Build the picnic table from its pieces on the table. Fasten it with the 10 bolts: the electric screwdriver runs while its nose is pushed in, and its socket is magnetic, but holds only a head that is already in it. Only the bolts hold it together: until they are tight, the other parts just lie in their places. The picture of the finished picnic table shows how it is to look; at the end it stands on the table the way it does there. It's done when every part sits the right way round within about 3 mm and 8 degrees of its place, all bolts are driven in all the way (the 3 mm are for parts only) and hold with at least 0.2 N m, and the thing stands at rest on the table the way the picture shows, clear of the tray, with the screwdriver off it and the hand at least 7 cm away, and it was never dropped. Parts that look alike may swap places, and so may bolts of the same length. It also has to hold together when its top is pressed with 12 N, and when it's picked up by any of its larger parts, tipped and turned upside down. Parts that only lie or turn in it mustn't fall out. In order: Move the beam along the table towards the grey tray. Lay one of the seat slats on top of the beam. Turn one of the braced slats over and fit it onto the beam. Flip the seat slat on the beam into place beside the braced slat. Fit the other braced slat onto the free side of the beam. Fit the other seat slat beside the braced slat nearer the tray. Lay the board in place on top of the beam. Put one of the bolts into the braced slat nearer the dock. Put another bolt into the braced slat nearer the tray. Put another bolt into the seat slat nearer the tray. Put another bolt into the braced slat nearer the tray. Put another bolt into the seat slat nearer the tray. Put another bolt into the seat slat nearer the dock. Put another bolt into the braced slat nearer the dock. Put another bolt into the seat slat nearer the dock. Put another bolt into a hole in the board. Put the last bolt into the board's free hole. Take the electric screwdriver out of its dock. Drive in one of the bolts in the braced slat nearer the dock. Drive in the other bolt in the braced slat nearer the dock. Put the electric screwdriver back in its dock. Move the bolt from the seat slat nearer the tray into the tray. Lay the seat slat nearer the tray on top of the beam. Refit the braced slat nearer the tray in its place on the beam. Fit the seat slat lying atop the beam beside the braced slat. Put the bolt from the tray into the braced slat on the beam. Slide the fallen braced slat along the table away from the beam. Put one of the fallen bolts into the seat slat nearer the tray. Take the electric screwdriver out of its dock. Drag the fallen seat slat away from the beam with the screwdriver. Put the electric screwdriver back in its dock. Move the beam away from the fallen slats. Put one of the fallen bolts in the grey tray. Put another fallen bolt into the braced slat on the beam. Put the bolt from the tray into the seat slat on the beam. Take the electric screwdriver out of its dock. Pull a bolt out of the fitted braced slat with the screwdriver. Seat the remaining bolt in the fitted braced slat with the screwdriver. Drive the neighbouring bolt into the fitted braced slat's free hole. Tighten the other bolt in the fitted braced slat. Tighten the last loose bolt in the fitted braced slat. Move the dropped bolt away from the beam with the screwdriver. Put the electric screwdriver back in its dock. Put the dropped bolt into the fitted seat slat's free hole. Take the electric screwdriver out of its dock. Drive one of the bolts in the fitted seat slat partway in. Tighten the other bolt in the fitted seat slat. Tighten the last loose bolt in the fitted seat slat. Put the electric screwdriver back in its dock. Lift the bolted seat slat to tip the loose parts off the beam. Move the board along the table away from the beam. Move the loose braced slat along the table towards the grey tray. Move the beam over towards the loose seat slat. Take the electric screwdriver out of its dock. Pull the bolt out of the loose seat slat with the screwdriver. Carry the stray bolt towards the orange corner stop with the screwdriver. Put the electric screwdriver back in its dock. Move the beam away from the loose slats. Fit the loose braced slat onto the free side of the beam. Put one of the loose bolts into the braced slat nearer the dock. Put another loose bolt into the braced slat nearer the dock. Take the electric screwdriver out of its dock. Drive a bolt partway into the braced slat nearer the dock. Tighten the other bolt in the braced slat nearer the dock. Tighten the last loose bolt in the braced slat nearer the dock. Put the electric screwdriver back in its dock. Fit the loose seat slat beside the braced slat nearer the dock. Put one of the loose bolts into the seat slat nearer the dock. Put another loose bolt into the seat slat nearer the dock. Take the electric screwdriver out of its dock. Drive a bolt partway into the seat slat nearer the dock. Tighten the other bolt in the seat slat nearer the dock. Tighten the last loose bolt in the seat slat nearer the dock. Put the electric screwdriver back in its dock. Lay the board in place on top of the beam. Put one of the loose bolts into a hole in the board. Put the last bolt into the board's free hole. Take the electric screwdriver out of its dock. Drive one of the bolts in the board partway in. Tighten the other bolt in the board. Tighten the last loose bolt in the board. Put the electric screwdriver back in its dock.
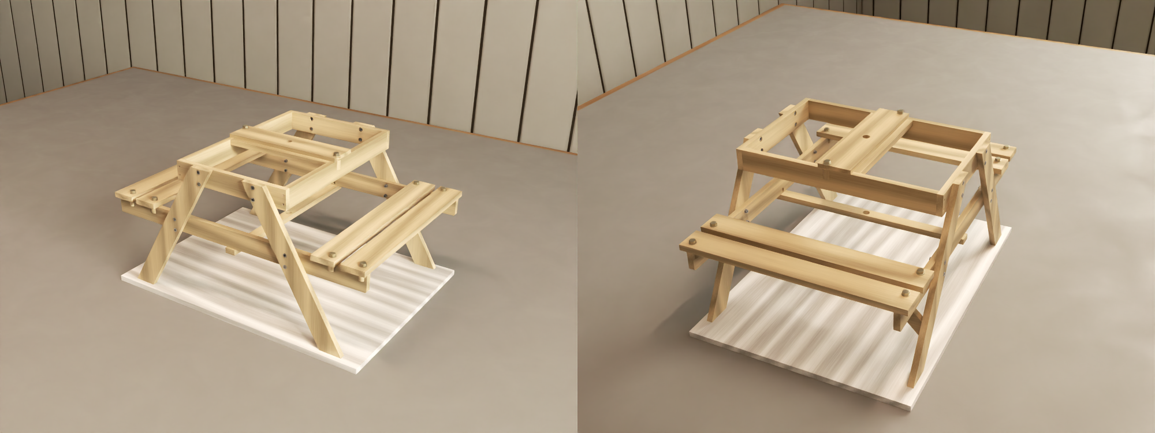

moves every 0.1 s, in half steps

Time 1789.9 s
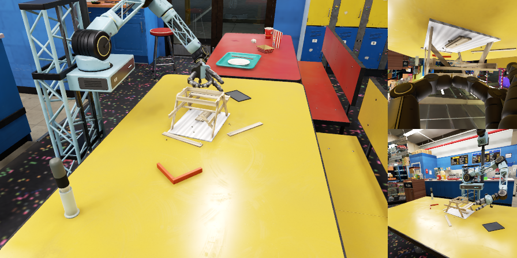C530 R510649639500541409600500499000t500487658i530610668m500509660r470611668e430537709

R575522547540500497500
R577522546542500498500
R577522546542500498500
R580524545542500498500
R579524547542500498500
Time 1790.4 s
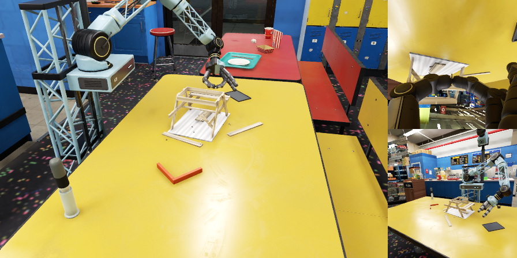C530 R531656653500571430600499498000t500487658i530610668m500509660r470611668e446528695

R577524548542500498500
R575522547542500498500
R576520545543500496500
R577520543543500496500
R577524543542500498500
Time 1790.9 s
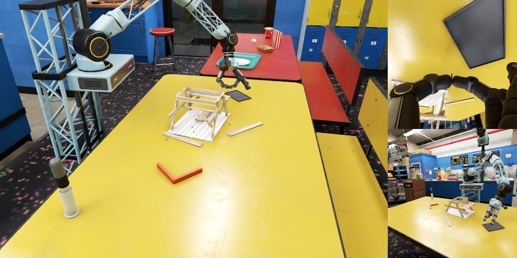C530 R552662666501592460600497497000t500487658i530610668m500509660r470611668e462524679

R570528542538500497500
R560530537534500496500
R544532528527500496500
R528530520519500499500
R512526511512500499500
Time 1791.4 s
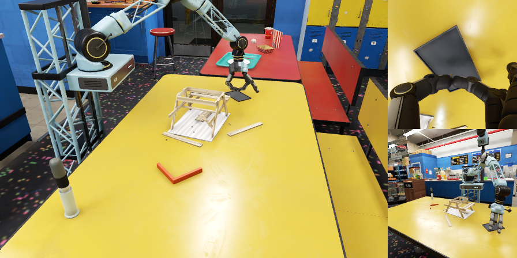C530 R565670675503598482600497496000t500487658i530610668m500509660r470611668e475529666

R503518504
R498510499
hold
hold
hold
hold
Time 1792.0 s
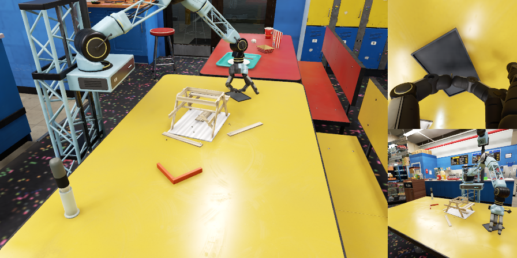C530 R564672675503599483600496496000t500487658i530610668m500509660r470611668e476530665

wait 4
R500506500i500501499r500501499
R498514499i500503498m500498499r500502498
R498520499t500501499i500504498r500504497
R501520498i500504497r500504497
R501516498i500503498r500504497
